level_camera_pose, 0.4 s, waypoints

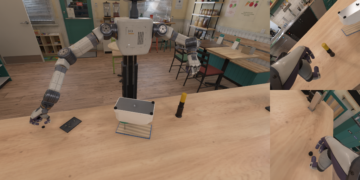R -580 668 597, -1 100 0, -97 -1 -25, 17, tips 17 24 106, 17 69 108, 7 43 74, -10 40 66, -21 39 60. L 387 415 843, 0 100 -1, -7 1 100, 18, tips 17 -24 107, 17 -70 108, 6 -43 74, -10 -40 66, -21 -39 59. Base. Camera 687, 1 55 84, 100 -2 0
R355667399499600500403499475017t500500500i500500500m500500500r500500500l500500500 L597604461500600499493501600018t500500500i500500500m500500500r500500500l500500500 B500500500

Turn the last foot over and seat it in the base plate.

R356674398499600500403499475017 Ll501500499
